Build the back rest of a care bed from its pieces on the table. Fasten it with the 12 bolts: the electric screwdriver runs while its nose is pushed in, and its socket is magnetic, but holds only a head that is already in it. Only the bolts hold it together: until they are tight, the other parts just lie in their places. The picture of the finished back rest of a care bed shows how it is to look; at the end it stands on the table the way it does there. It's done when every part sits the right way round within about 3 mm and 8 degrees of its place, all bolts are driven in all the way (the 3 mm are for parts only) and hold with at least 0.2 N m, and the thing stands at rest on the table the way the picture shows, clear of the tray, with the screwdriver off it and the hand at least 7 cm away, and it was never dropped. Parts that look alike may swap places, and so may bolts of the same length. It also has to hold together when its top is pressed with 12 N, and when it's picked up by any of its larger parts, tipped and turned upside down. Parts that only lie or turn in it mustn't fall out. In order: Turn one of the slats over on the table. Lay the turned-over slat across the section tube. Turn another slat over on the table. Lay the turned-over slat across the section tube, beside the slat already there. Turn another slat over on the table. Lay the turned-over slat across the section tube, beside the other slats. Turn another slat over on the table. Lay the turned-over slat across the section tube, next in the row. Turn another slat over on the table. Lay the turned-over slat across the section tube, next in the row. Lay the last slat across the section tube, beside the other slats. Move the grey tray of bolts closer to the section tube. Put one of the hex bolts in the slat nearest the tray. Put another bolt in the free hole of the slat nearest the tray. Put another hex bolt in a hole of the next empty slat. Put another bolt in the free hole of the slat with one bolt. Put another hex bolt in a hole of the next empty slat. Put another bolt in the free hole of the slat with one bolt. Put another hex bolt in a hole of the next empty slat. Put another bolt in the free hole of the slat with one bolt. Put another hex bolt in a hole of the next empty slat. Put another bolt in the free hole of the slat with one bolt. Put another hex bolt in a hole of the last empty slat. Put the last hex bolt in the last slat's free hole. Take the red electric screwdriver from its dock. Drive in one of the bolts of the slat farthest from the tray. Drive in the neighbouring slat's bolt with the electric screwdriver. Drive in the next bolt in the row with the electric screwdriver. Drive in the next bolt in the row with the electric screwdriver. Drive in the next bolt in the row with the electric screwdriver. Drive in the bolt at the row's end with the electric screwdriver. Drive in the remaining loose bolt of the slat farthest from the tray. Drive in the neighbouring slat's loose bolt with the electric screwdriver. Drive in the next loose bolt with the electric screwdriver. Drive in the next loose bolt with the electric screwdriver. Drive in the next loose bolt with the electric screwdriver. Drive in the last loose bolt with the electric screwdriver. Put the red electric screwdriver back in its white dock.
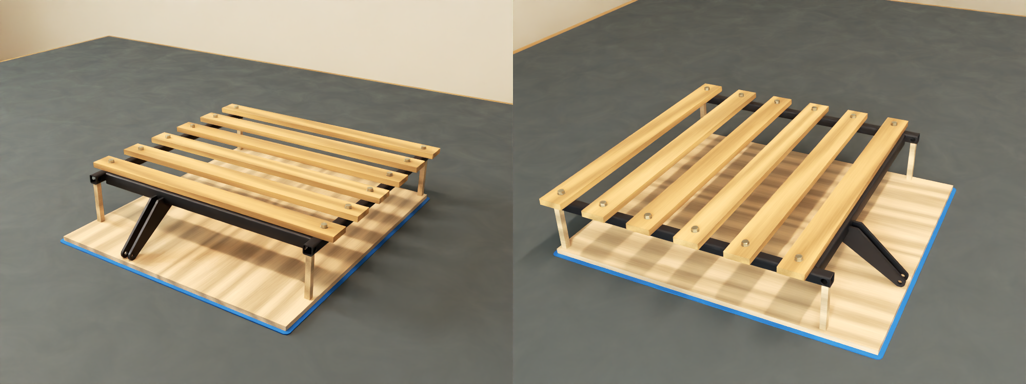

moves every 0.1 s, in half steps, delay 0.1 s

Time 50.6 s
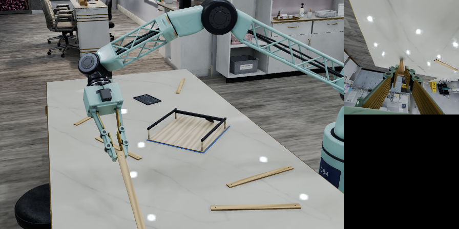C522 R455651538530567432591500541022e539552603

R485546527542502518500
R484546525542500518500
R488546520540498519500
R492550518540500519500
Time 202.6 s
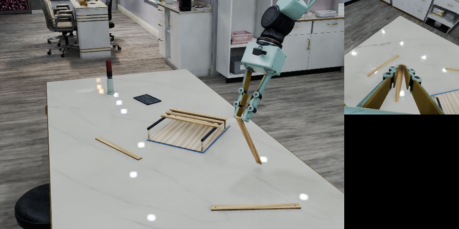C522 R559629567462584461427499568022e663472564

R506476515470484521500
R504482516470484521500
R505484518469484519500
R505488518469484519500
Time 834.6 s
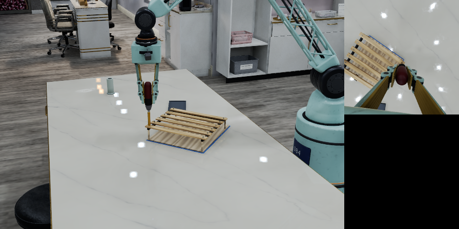C522 R472647658500600502400500501032e571498659

hold
hold
hold
hold
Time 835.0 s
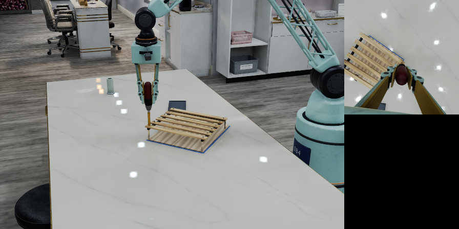C522 R472647658500600502400500501032e571498659

R502506499
hold
hold
hold
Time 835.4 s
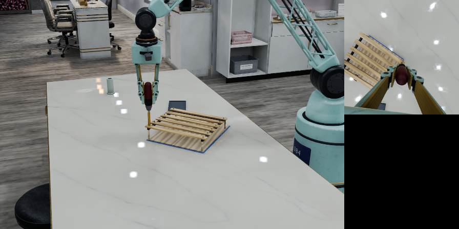C522 R472648658499600503400499501032e571497658

R500506500
hold
R500506500
hold
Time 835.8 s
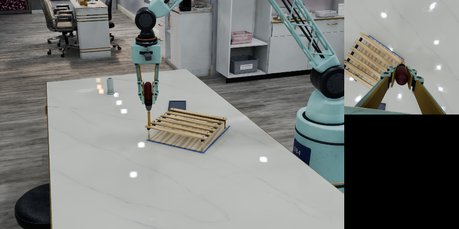C522 R472648658500600502400500501032e571498659

R500506500
hold
hold
hold
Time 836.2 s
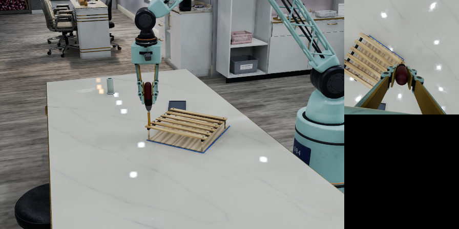C522 R472648658500600502400500501032e570498659

hold
R500504500
R500500500
R500498500
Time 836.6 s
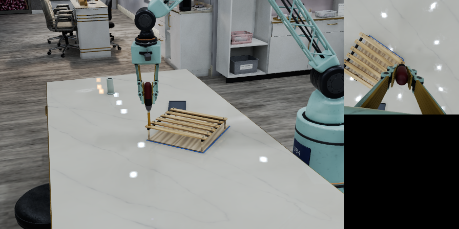C522 R472648658500600503400500501032e570498658

R500498500
R500498500
hold
hold
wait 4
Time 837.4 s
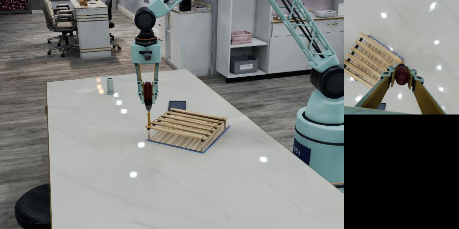C522 R472647658500600502400500501032e571498659

hold
R500500500
R500508500
R500512500
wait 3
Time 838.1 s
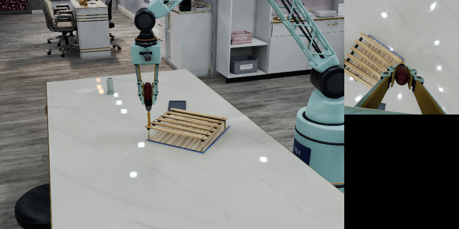C522 R472648658500600502400500501032e570498659

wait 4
R500506500
R500502500
R500498500
R502498499
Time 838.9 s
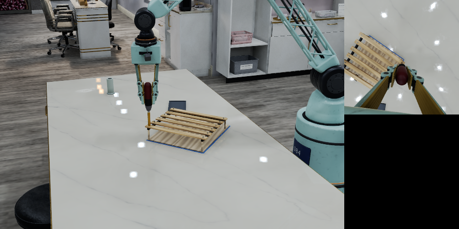C522 R472648658500600502400500501032e570498659

R502500499
hold
hold
hold
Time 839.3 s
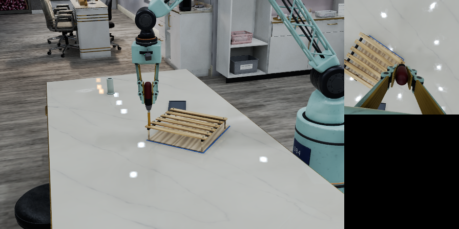C522 R472647658500600503400500501032e571497658

hold
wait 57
R500498500
R500494500
R500490500
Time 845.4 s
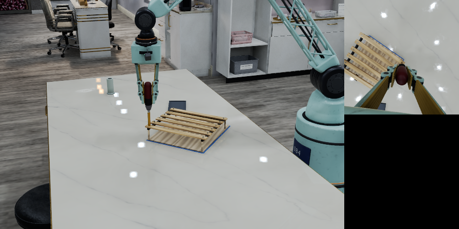C522 R472647658500600503400500502032e571498658

R502480504
R505476509
R513480525
R519490540
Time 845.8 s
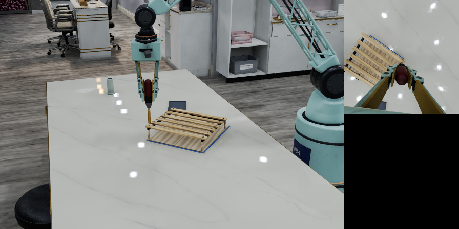C522 R473644659500600502400500501032e572496659

R519498540
R516502530501500497500
R510504518
R504502507
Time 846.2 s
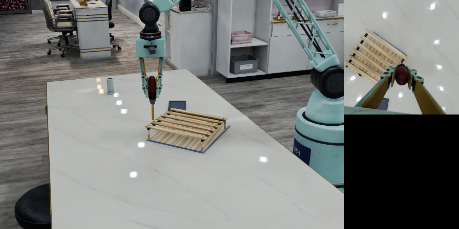C522 R477643667500600502400500501032e575494663

hold
hold
hold
hold
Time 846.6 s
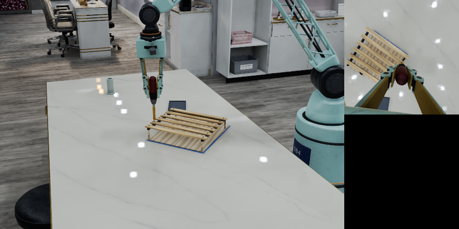C522 R477644668501600503400501501032e575495663

R500500500
hold
hold
R500496500501500502500
hold
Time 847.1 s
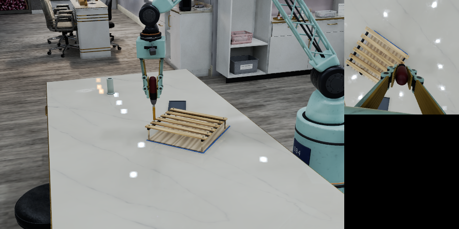C522 R477644668501600503400501501032e575495663

hold
hold
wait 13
R500500500
R501502502
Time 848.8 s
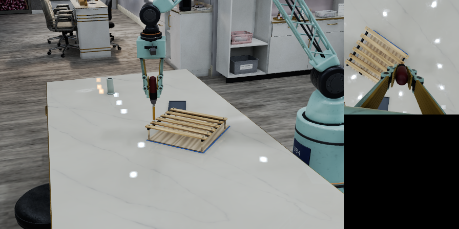C522 R477644668500600503400500501032e575494663

R501504502
R501504502
hold
R501500502
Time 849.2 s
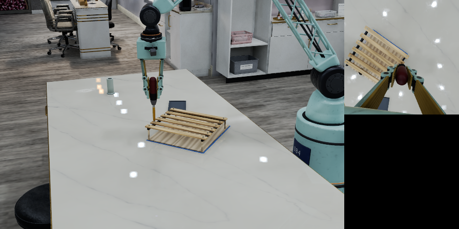C522 R477645668500600503400500501032e575495663

R501500502
R501502502
R503502501500510500500
R503500501500542500500
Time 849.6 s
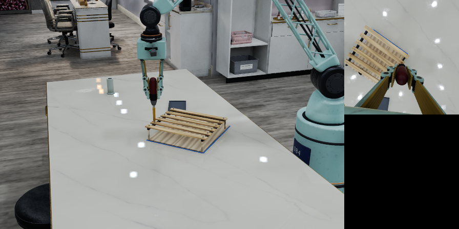C522 R477645668500600503400500501032e575495663

R502500499500570500500
R499500498499580498500
R499502498499580498500
R498502501500578500500
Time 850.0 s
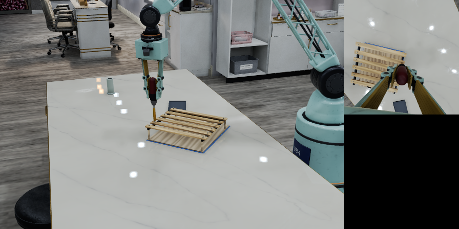C522 R478645668501600502411500546032e574495663

R500502500500570500500
R500502500500538500500
R500502500500510500500
hold
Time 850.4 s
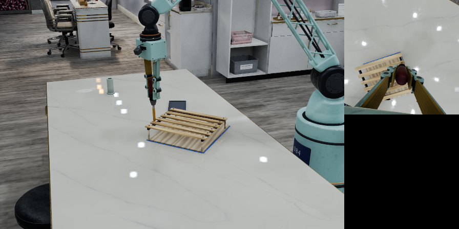C522 R477645668502600501442500582032e574495664

hold
hold
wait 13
R500500500
R500496500
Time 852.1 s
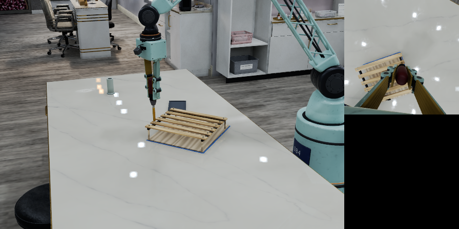C522 R477645668502600501443500582032e574495664

R500494500500484500500
R500494500500458500500
R500496500500442500500
R500498500500440500500
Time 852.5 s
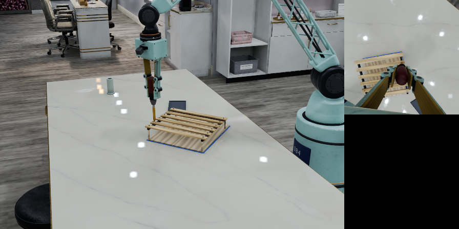C522 R477645668502600502426501568032e574495664

R500500500500458500500
R500500500500484500500
R500502500
R500502500
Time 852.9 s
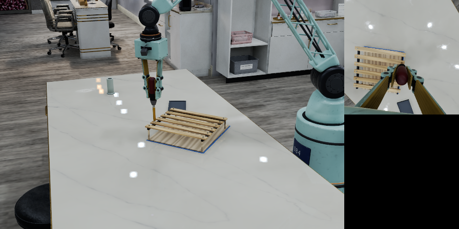C522 R477645668502600502412501547032e574495663

R500502500500484500500
R500502500500458500500
R500502500501442502500
R500502500501440502500
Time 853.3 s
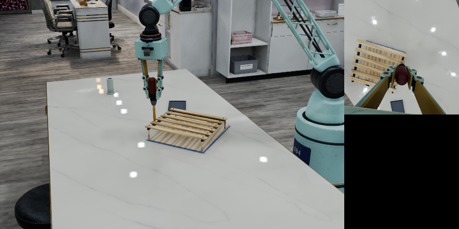C522 R477645668501600503404501527032e574495663

R502500499500458500500
R500500500500482500500
hold
hold
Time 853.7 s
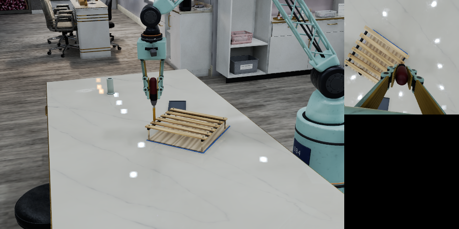C522 R477646668500600503400500502032e575495663

hold
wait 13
R502498499
R502494499
R502488495
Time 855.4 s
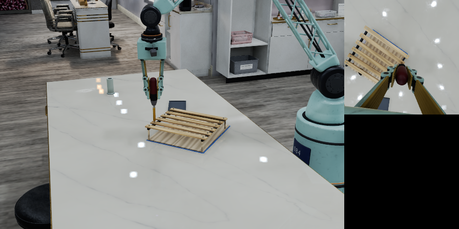C522 R478645668500600503400500502032e575494663

R501484486
R499488478
R498494476
R498500483
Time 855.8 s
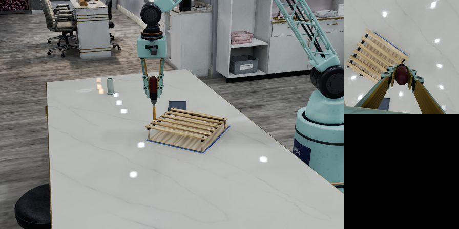C522 R478643665500600503400500502032e576494662

hold
R500498500497500499500
hold
hold
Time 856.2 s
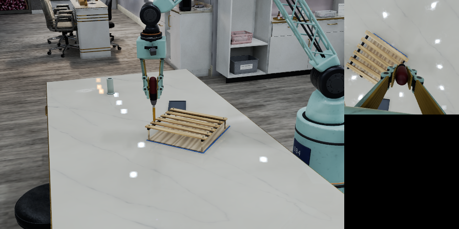C522 R477643663500600503400500502032e576494661

hold
hold
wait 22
R499500507
R500500516
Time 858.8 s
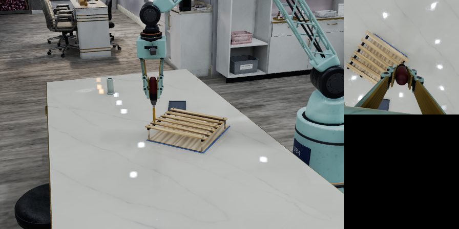C522 R477643663500600503400500502032e576494661

R500502521
R500504521
R499504514
R499502507
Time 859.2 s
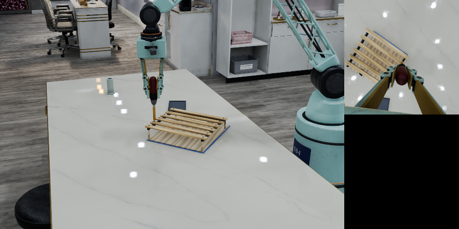C522 R477644667501600502400500502032e575494663

R501500502503498501500
R500498500
hold
hold
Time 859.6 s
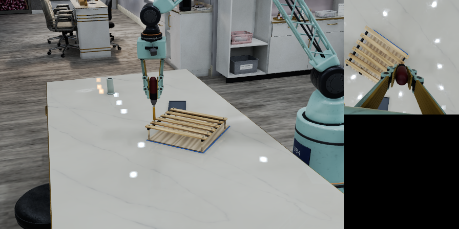C522 R477645668500600503400500501032e575494663

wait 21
R500500500
R500502500
R500504500
R501504502
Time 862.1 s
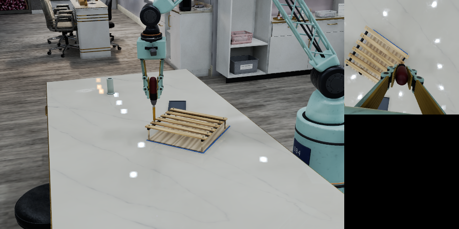C522 R477645668500600503400500501032e575494663

R501502502
R500502500
R500502500
R501500502500516500500
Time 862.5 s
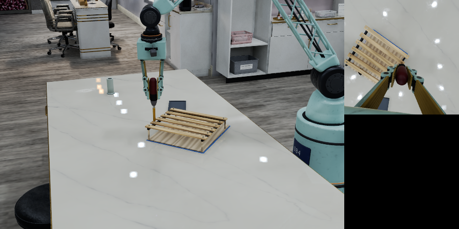C522 R477646668500600503400500501032e575495663

R501498502500550500500
R500498500500574500500
R500498500500580500500
R501498502500578500500
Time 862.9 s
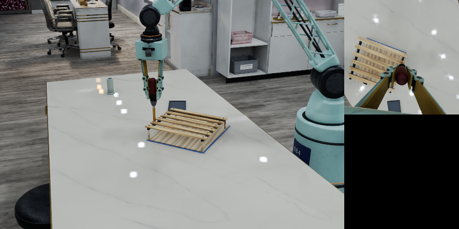C522 R477646668501600502406500534032e574495663

R501498502500578500500
R501498502502564499500
R500498500502532499500
hold
